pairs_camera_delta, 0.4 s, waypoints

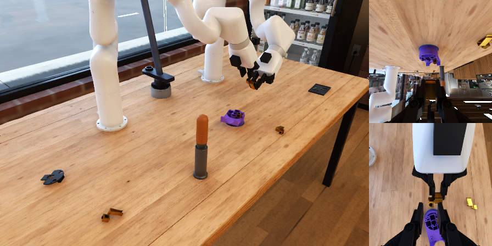R 250 -206 1214, 33 58 75, 73 35 -59, 27. L 300 -169 1264, -56 81 -20, 73 35 -59, 17. Camera 645, 0 -86 -51

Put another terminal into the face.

R: position x=+11 y=+12 z=+19 rotation rx=+1.0 ry=-0.1 rz=+0.1 | L: position x=+0 y=+0 z=+0 grip=-17
